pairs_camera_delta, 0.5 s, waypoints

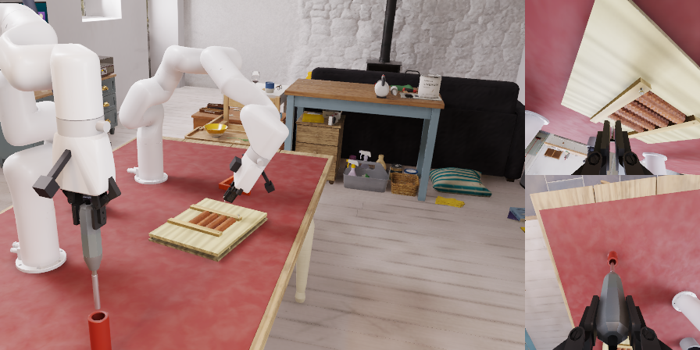R -310 66 888, -4 94 35, -94 -16 32, 33. L -98 60 1569, -54 74 41, 9 53 -84, 6. Camera 713, 4 -94 -35

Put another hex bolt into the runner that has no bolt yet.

R: position x=+0 y=-1 z=-1 grip=-13 | L: position x=-7 y=+57 z=-106 rotation rx=-9.8 ry=+5.5 rz=+5.6 grip=-6
